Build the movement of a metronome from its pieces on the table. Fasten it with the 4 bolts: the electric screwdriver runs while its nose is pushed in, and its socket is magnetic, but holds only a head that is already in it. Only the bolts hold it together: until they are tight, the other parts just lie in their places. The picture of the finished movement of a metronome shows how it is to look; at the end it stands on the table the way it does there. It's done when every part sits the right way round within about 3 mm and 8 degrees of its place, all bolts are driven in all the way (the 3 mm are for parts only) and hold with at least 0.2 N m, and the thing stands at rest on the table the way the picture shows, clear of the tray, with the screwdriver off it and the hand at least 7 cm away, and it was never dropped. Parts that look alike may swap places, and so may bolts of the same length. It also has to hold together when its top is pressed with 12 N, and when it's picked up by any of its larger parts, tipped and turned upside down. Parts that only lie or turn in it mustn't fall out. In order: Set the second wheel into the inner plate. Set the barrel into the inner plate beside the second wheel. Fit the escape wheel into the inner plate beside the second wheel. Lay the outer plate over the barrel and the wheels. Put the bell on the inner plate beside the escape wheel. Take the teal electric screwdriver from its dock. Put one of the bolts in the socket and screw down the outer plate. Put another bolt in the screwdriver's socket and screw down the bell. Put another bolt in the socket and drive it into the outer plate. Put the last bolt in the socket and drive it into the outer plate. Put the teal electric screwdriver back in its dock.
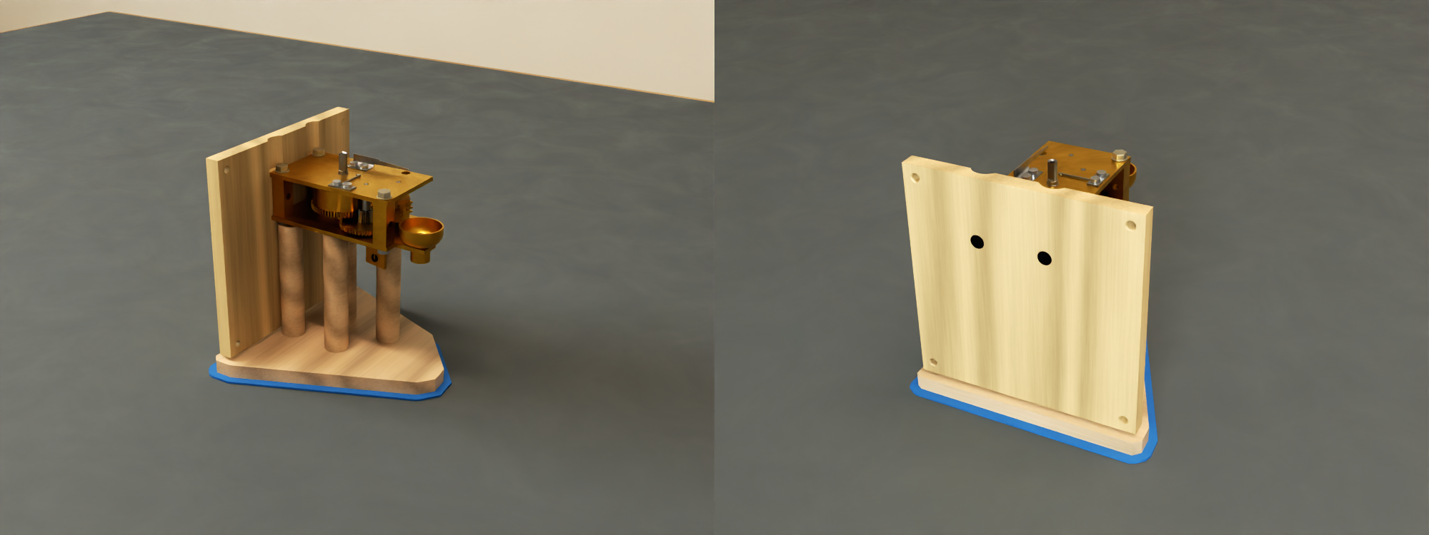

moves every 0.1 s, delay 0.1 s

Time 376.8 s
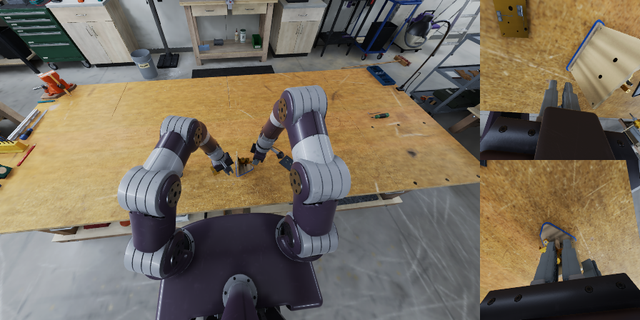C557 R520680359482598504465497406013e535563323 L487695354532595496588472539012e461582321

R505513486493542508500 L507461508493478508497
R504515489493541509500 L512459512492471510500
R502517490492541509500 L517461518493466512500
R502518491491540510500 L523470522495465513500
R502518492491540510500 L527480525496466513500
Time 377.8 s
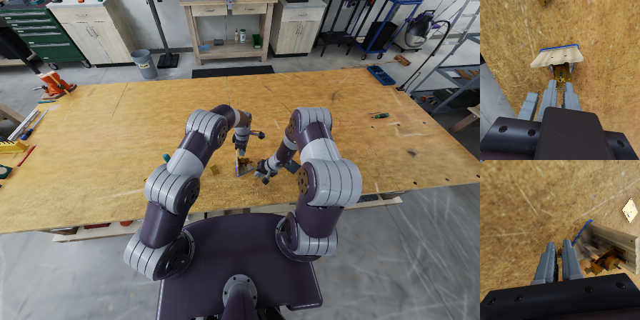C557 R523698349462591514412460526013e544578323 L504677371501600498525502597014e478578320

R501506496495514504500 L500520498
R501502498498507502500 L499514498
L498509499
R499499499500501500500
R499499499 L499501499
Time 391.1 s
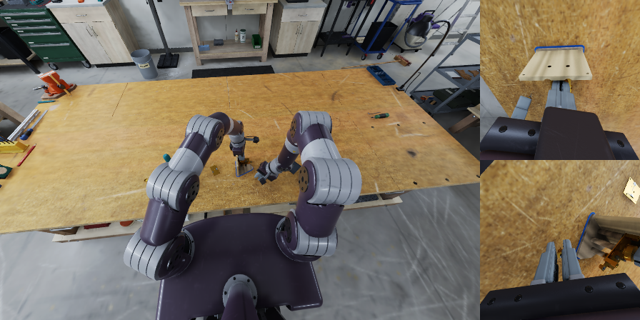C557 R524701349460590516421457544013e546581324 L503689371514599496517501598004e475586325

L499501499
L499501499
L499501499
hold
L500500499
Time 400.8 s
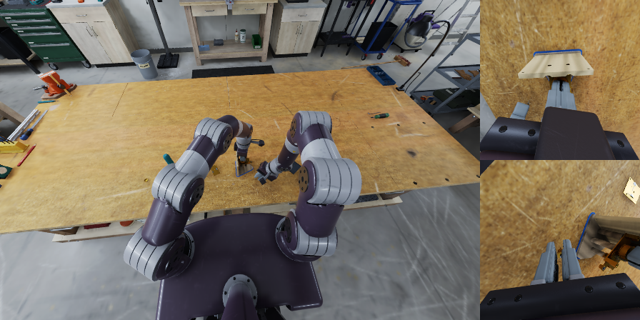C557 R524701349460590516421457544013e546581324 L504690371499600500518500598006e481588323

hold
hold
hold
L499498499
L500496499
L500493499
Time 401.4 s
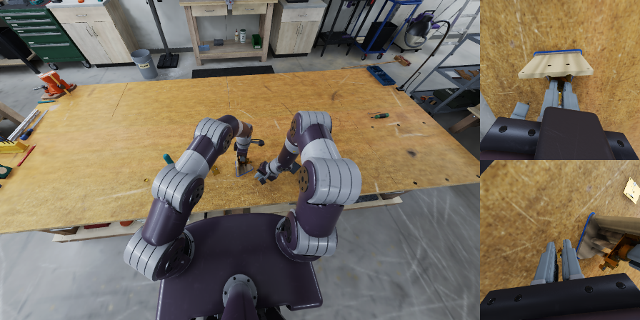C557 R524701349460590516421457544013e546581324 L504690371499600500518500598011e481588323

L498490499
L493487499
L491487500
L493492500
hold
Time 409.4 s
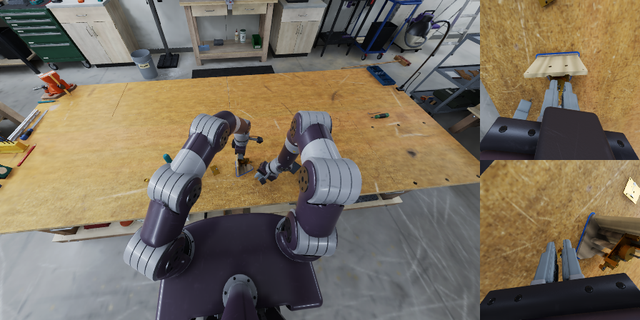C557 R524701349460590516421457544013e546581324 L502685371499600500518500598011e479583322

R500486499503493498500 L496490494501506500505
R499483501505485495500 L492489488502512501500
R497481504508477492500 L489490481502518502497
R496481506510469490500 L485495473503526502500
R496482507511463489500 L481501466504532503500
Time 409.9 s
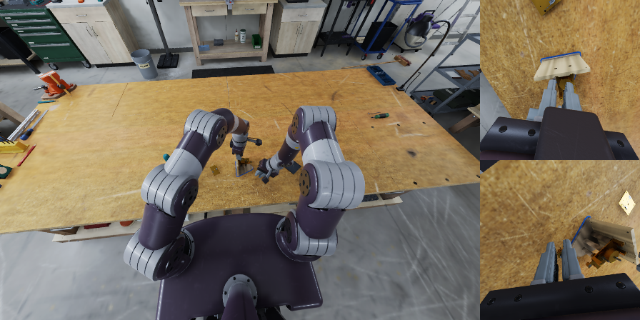C557 R524694350463592515412460524013e545575321 L499681367498600503534498594013e478576319

R496484507511459489500 L478506462504536505500
R496485507510459489500 L479510463503536506500
R495486508509459490500 L481512469502533505500
R494487509509459490500 L484513476502528505500
R493489510508458490500 L488511483502520504500
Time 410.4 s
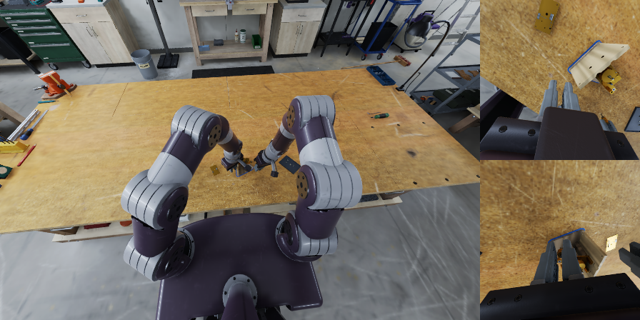C557 R522686354472596509414479453013e540567321 L489684350496599511582497558012e475568311

R493491512507458491500 L493508488501513503500
R492493513506457491500 L496504493500507502500
R492494515506458492500
R492494515505457492500
R493495515504457493500
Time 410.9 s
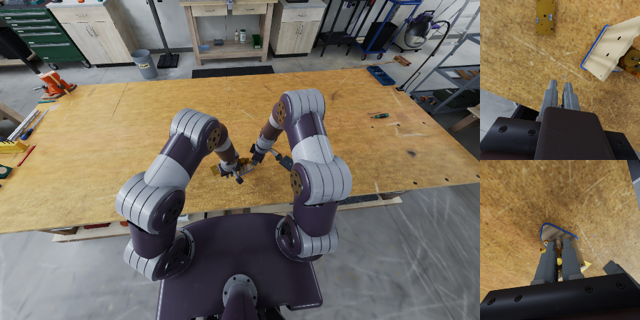C557 R519682361483599503471498404013e534566323 L485688345494599514593500538012e475569309

R493496515503457493500 L500500499
R493496515502457494500
R493496515501457494500
R493497515500459494500
R494500513500465495500
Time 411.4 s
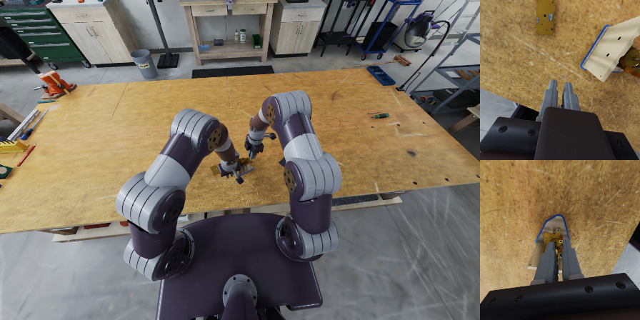C557 R515680370495600498547501412013e528569327 L486688345494599514593500538012e475569309

R494504510499472497500
R496509507500481498500
R498513504500490499500
R499513501
R499509499500499500500
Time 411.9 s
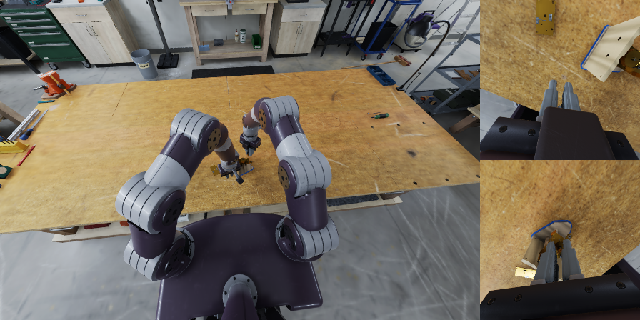C557 R513683375502600496581496441013e525576330 L486688345494599514592500538012e475569309

R499504498
hold
hold
hold
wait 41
R500496499
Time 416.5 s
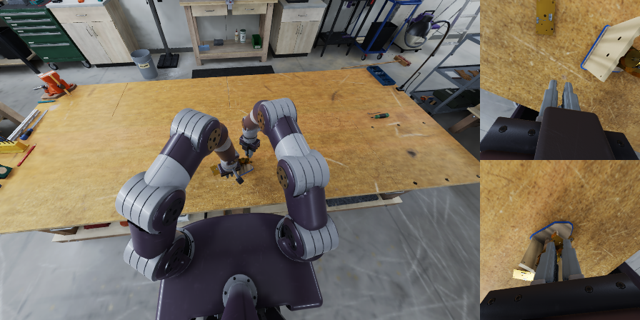C557 R513686375502600496581496442013e524578331 L486688345494599514592500538012e475569309

R500493498501502500500
R501490494502506500500
R502489490503510501500
R504491489504513501500
R505496488504514501500
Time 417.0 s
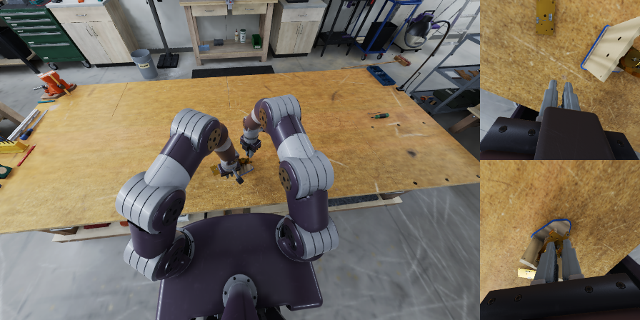C557 R514682372501600499575499433013e525574329 L486688345494599514592500538012e476569309

R504503489503512500500
R502507492502509500500
R500507495501505500500
R499504498
hold
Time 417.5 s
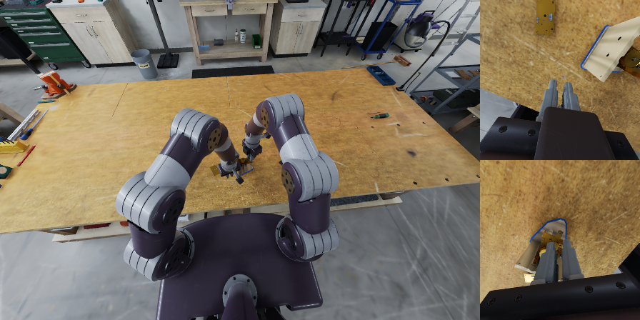C557 R515684369500600503563502422013e526571326 L486688345494599514592500538012e475569309

hold
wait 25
R500500499
R501501499500501500500
R501502499
R501502499
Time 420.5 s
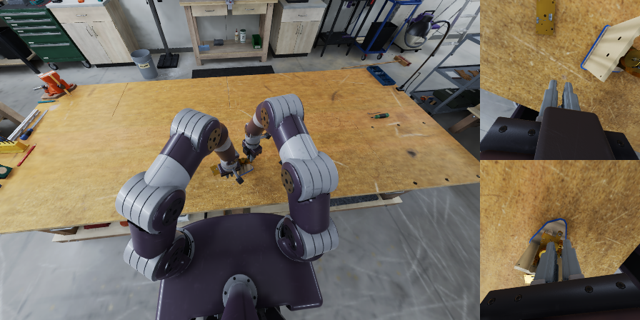C557 R515685369500600503562502422013e526572327 L486688345494599514592500538012e475569309

R500501499
hold
R499501499
hold
R499502499
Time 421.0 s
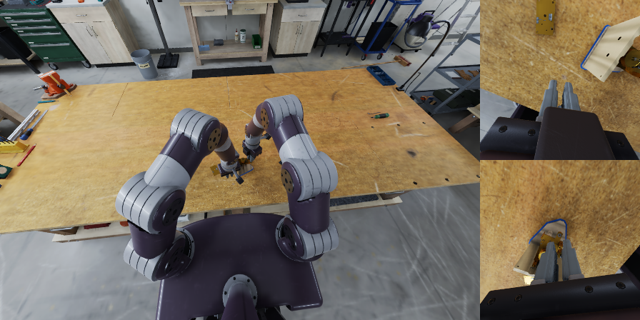C557 R515686369500600503562502422013e526572327 L486688345494599514592500538012e475569310

R499502499
R499502499
R500502499
hold
R499501499
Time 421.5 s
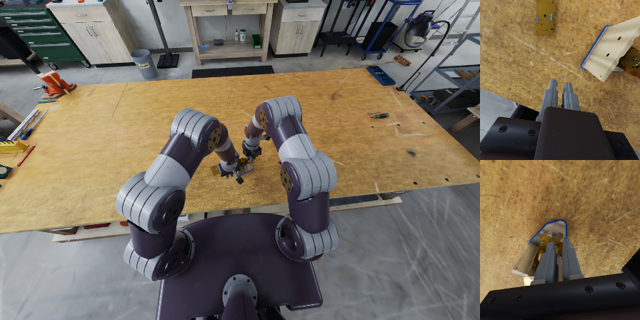C557 R515688369501600503562502422013e525573328 L486688345494599514592500538012e475569309

hold
hold
hold
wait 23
R500499499500500500514
R500499499500500500506
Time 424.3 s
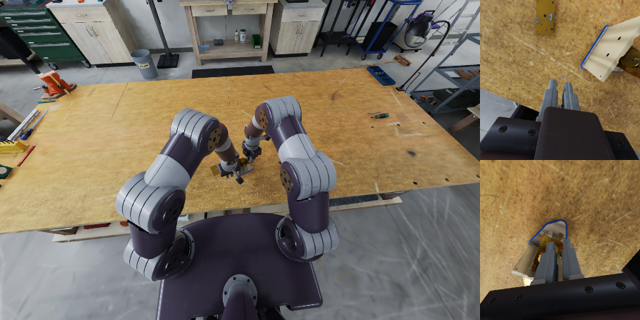C557 R515688369501600503562502422015e525574328 L486688345494599514592500538012e475569309

hold
hold
R499499499
R497499498
R495499496499500500500
R494499494
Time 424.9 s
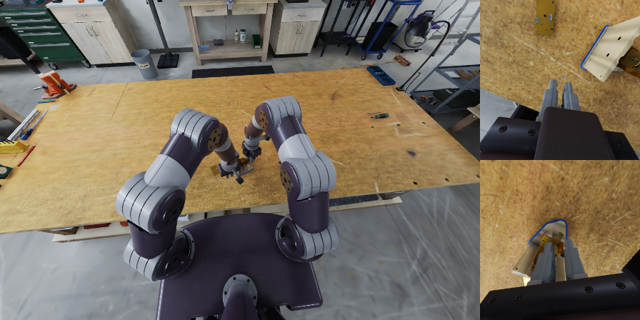C557 R514688369501600503562502422019e525574328 L486688345494599514592500538012e475569309

R494499495498500501500
R494500495
R494500495498500500500
R496500496
R498499498
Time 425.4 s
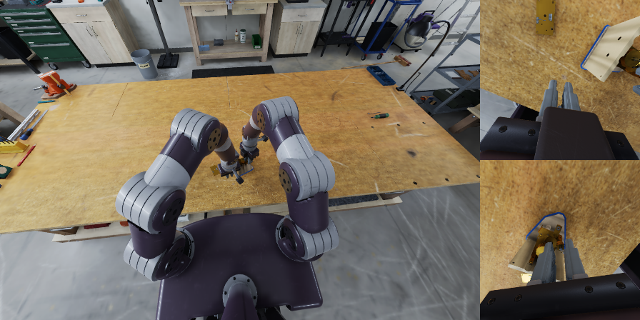C557 R511688366500600500562500422019e523574327 L486688345494599514592500538012e475569309

hold
hold
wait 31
R499499499500500500481
hold
hold
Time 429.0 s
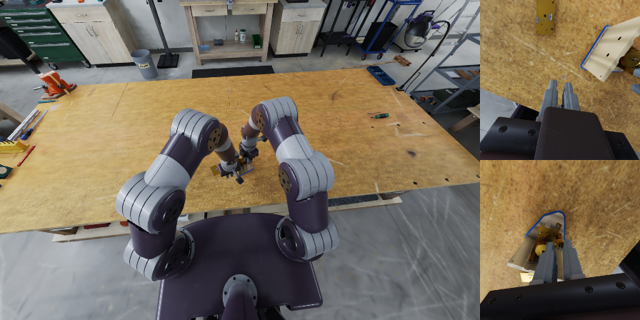C557 R511688366500600500562500422013e523574327 L486688345494599514592500538012e475569309

hold
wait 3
R499497499
R499495499
R499493499
R500492499
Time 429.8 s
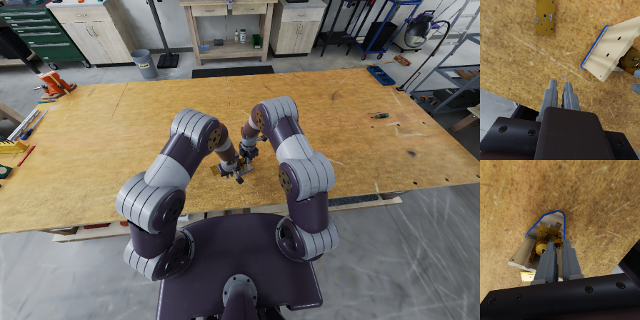C557 R511687366500600500562500422013e523574327 L486688345494599514592500538012e475569309

R500491499
R500490498
R500488499
R500489499
R500493499
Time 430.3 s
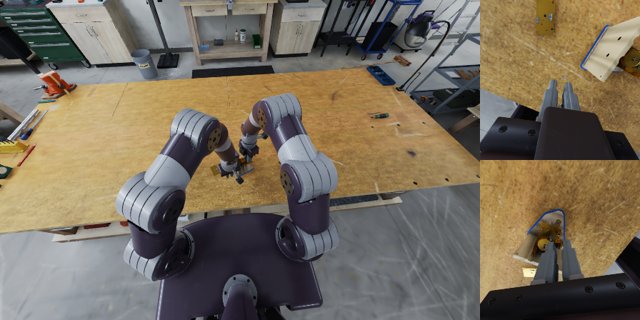C557 R511682366500600500562500422013e524570325 L486688345494599514592500538012e475569309

hold
hold
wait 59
R500499500501502500500 L500498499
R500499500501506500500 L500495499
R500499500500512500500 L499493500499501499500
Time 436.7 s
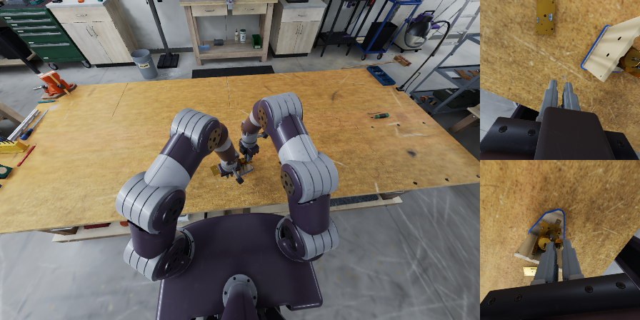C557 R511681366500600500561500421013e524569325 L486688345494599514592500538012e475569309

R500499501500521500500 L497492502498502498500
R500499502501530500500 L494494505495505496500
R500499503501536500500 L490500509492509493500
R501499503501540500500 L488507515490513490500
R501499504501541500500 L486513520489516486500
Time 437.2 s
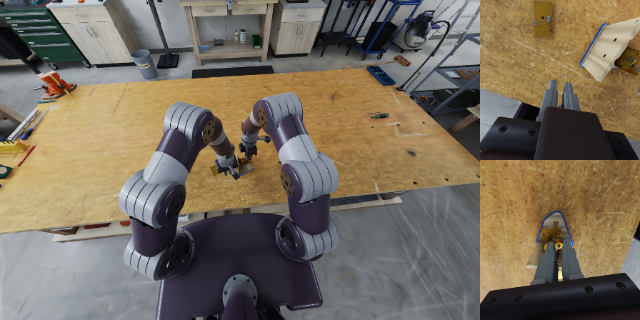C557 R511681367500600501524501403013e524570325 L483686348500600507595497531012e471567313

R501499503501542500500 L486515521490517483500
R501499503501542500500 L487514519492516483500
R501499503501542500500 L489510514495513486500
R501499503501542501500 L493507508497508490500
R501499503502543501500 L496504504499505494500
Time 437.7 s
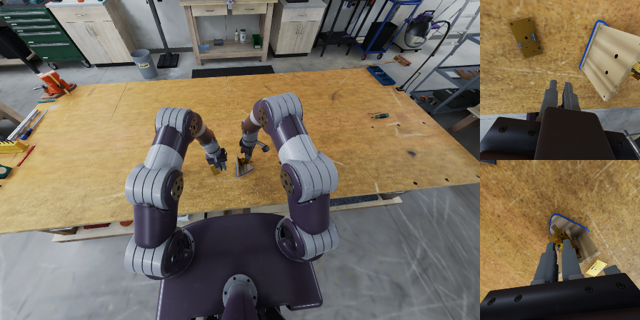C557 R512681369501600503451503413013e524570325 L477693357525596487597476508012e458580325

R501499503502543501500
R501498503502542501500
R501499504501542502500 L500499499
R501499504502542502500
R501498504502542502500
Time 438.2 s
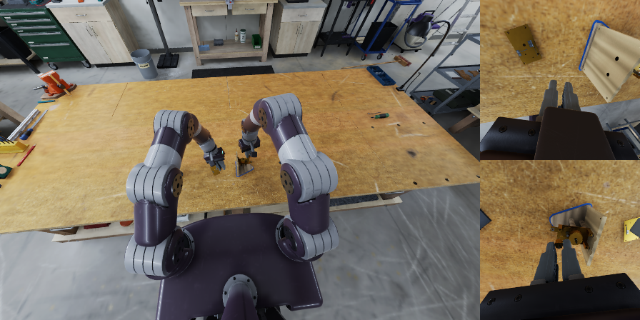C557 R512681372502600504404503471013e524571326 L476694359530594485595470504012e455583327

R501498504502541502500
R501499504502541502500
R501503502501536502500
R501507501501528501500
R501510500501520501500
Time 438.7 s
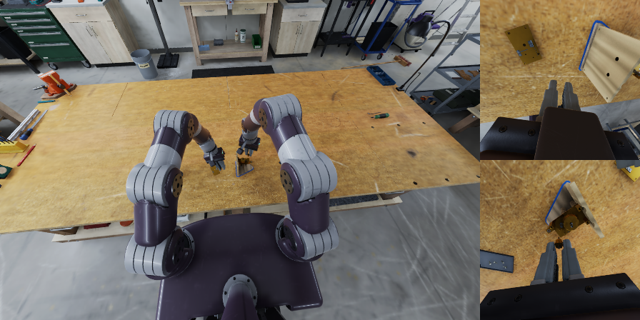C557 R513682374502600506409500541013e524572326 L476694359530594485596471504012e455583327

R500512500501511501500
R500511499
R500509499
R500506499
hold
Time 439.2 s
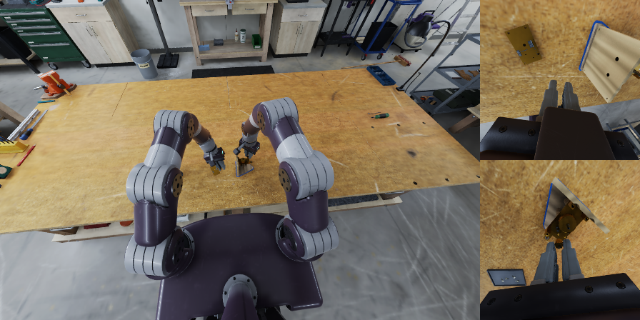C557 R513687374502600506419498558013e524576328 L476694359530594485596471504012e455583327

hold
hold
R500499499500501500500
hold
hold
hold
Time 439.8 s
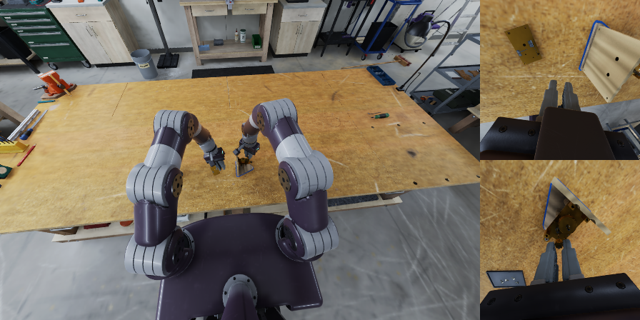C557 R513688374502600506419498559013e524576329 L476694359530594485596471504012e455583327

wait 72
R501501499500500499500
R501502500
R500503500
R500503500501500500500
R500503499
R500502498
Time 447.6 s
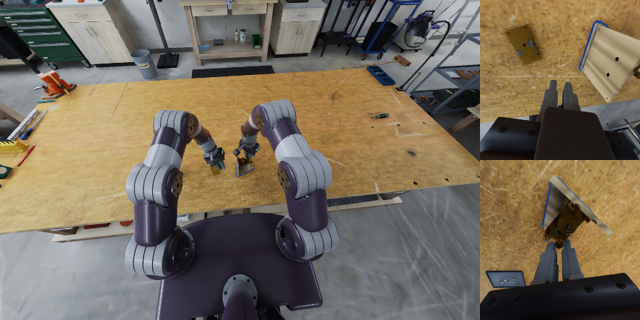C557 R513690375503600506419499559013e523578329 L476694359530594485596471504012e455583327

R500501498
R500501499
R500501499
R500501499
R501501499
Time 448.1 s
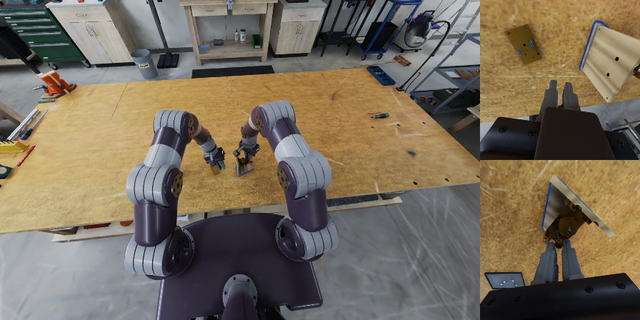C557 R513691375503600507419499559013e523578329 L476694359530594485596471504012e455583327

hold
R500500500
R500500500
R500501499
hold
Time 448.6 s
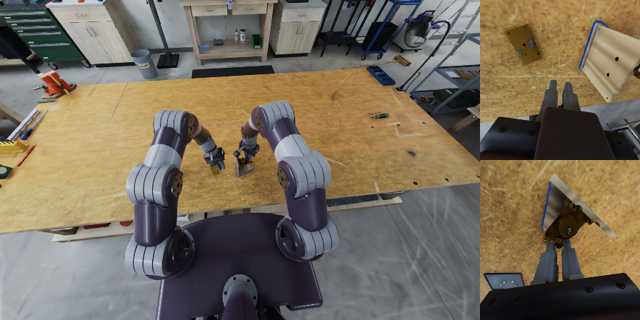C557 R513692375503600507419499559013e523579330 L476694359530594485596471504012e455583327

R501501499
hold
R501501499
R501502499
R501502499
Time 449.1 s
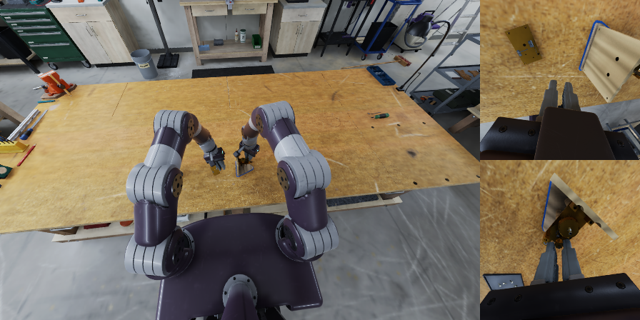C557 R513692375503600507419498559013e523580330 L476694359530594485596471504012e455583327

hold
R500501499
hold
hold
hold
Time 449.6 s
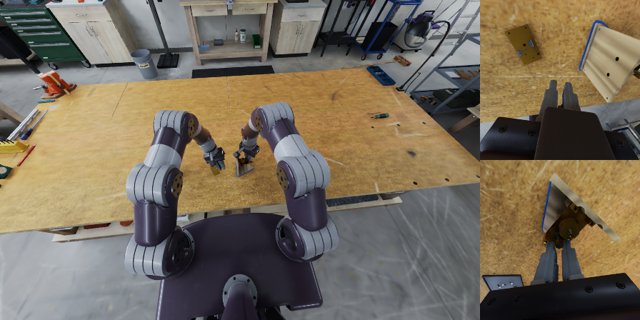C557 R513693374503600507419498559013e523580330 L476694359530594485596471504012e455583327

hold
hold
hold
hold
hold
hold
hold
hold
hold
hold
hold
hold
hold
hold
hold
hold
hold
hold
hold
hold
hold
hold
hold
hold
hold
hold
hold
hold
hold
hold
hold
hold
hold
hold
hold
hold
hold
hold
hold
hold
hold
R501499499500500500514
R501499500500500500505
hold
hold
R500499499
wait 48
R500498499
R499497499
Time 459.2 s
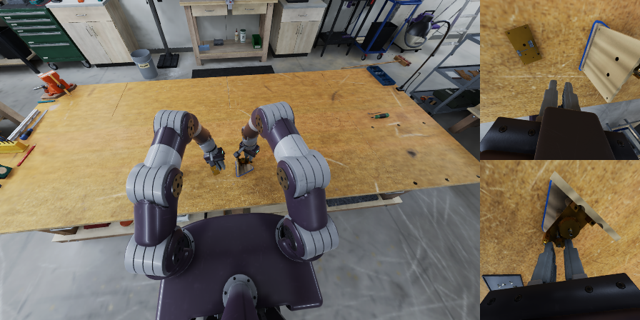C557 R513693375503600507419499559018e523580330 L476694359530594485596471504012e455583327

R499494499
R500492499
R503486501
R505480505
R505482506
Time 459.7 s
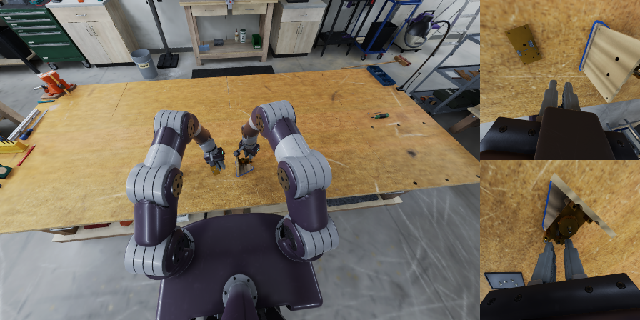C557 R513690375503600507419498559018e524578329 L476694359530594485596471504012e455583327

hold
hold
hold
hold
hold
hold
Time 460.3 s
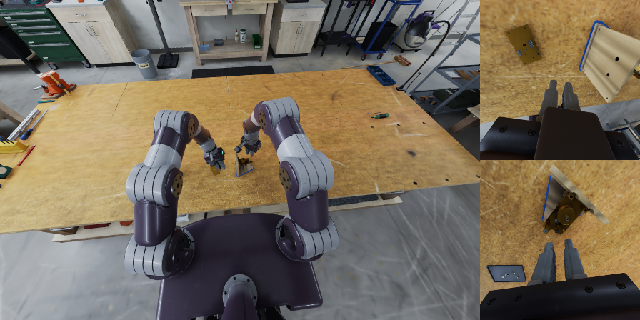C557 R515686377503600507419499559018e525576329 L476694359530594485596471504012e455583327

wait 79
L500497499
L498495500
L495495501500497502500
L491498503501493505540
L486506507502487510500
L481515511503482513500
